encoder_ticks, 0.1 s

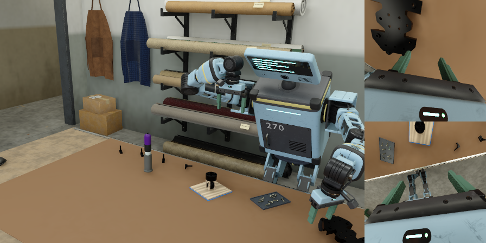R joints 139 41 -68 113 -62 114 -99, 392 -182 361, 0 0 -100, 0 -100 0, 110. L joints 115 26 -80 35 92 -96 -116, 666 315 105, -12 -17 -98, 81 -59 0, 70. Torso joints 362. Base. Camera 1865 492 822, -80 -51 -31, -54 84 2
3624,2513,1277,3335,1348,3349,925,110,3357,2341,1136,2450,3097,956,723,70,362,0,0,2048

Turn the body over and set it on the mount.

3624,2513,1277,3335,1348,3349,925,110,3357,2340,1136,2448,3097,956,722,70,362,-1,32,2049
